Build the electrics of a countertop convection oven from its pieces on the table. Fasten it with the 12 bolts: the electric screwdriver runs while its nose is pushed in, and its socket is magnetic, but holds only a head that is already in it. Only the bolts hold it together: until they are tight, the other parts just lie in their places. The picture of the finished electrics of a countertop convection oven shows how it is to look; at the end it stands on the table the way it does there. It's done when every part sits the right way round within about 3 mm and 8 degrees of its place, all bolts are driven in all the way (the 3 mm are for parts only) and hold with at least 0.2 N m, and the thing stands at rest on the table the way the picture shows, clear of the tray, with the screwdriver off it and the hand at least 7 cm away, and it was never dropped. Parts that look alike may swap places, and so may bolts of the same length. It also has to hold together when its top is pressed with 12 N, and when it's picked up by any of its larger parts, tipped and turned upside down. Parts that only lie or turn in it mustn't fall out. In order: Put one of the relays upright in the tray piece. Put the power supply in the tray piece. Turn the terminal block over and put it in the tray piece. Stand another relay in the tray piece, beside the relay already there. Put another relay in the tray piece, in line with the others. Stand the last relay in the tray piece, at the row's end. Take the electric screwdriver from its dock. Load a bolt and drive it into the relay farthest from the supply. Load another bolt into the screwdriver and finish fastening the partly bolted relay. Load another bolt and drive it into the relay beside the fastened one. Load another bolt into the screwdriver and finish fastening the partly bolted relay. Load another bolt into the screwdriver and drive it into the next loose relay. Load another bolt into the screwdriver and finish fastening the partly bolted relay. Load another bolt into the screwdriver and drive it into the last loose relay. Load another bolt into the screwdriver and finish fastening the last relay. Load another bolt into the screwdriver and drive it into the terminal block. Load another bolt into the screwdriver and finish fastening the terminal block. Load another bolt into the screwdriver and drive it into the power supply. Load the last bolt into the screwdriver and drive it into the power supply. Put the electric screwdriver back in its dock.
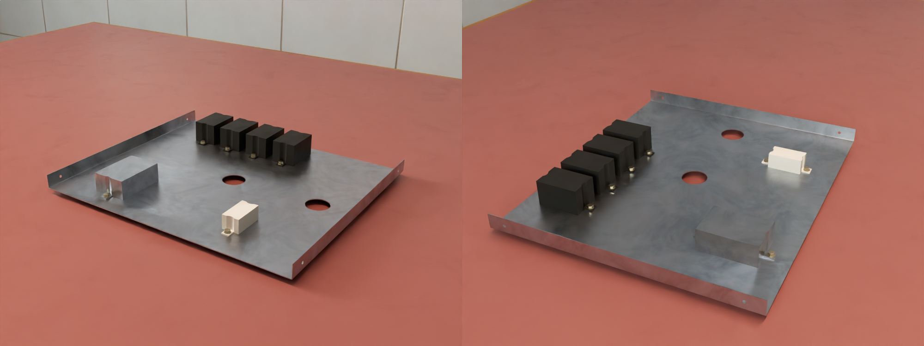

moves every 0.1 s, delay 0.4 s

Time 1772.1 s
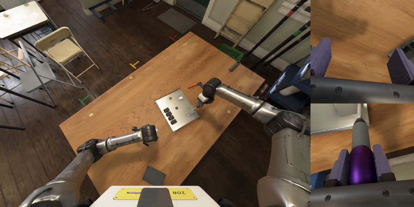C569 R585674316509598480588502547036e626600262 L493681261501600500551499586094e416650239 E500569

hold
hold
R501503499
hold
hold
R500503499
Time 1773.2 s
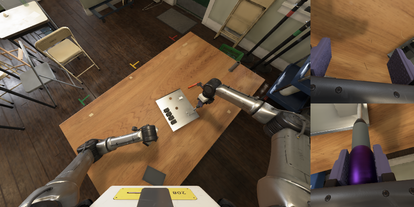C569 R585674316508598480588502547036e626600262 L493681261501600500551499586094e416650239 E500569

hold
hold
R500504499
hold
hold
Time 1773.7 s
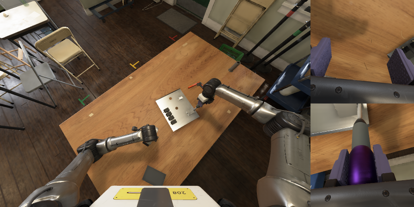C569 R585674316509598480588501547036e625600262 L494681261501600500551499586094e416650239 E500569

R500503498
hold
hold
R501504498
R501504498
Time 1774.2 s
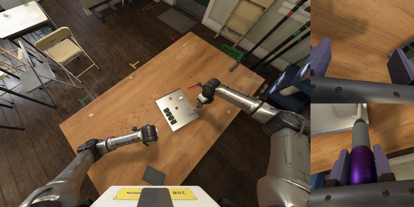C569 R585675316509597479588502547036e625600263 L493681261501600500551499586094e416650239 E500569

R501504498
hold
hold
R500504499
hold
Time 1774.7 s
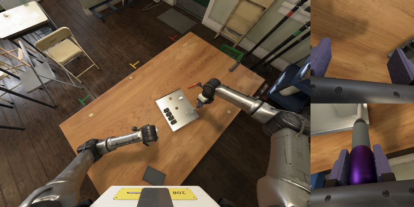C569 R585675316508598480588502547036e626600262 L493681261501600500551499586094e416650239 E500569

hold
hold
hold
hold
R501505498
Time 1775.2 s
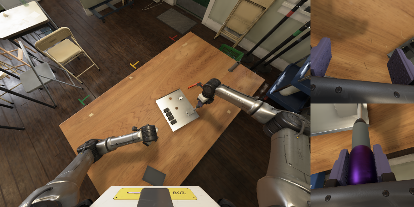C569 R585675316509598480588502547036e625600262 L493681261501600500551499586094e416650239 E500569

hold
hold
hold
hold
hold
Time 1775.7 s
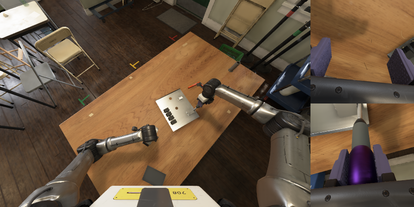C569 R585675316509598480588502547036e625600262 L493681261501600500551499586094e416650239 E500569

hold
hold
hold
hold
hold
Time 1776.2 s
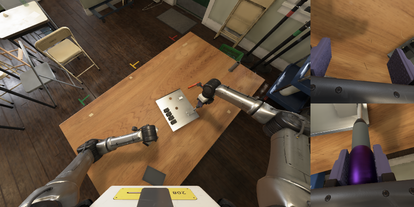C569 R585675316509598480588502547036e625601262 L493681261501600500551499586094e416650239 E500569

hold
hold
hold
hold
hold
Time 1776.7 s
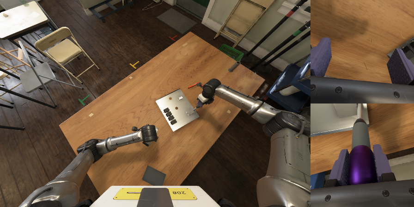C569 R585675316509598480588502547036e625601262 L493681261501600500551499586094e416650239 E500569

hold
hold
hold
hold
hold
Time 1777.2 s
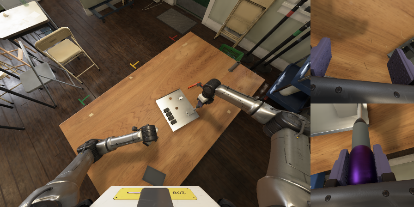C569 R585675316509598480588502547036e625601262 L493681261501600500551499586094e416650239 E500569

hold
hold
hold
hold
hold
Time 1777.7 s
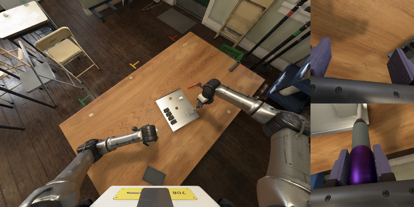C569 R585675316509598480588502547036e625601262 L493681261501600500551499586094e416650239 E500569

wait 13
R501501499
R501500499
R501499499
R501499499
R501499499
hold
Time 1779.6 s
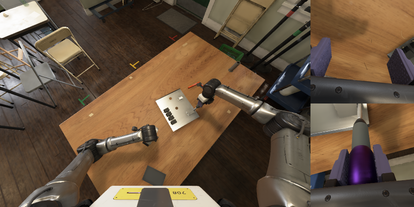C569 R585675316509598480588502547036e625600262 L493681261501600500551499586094e416650239 E500569

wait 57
R501500500
R501501500
R500501499
R500503499
R500504499
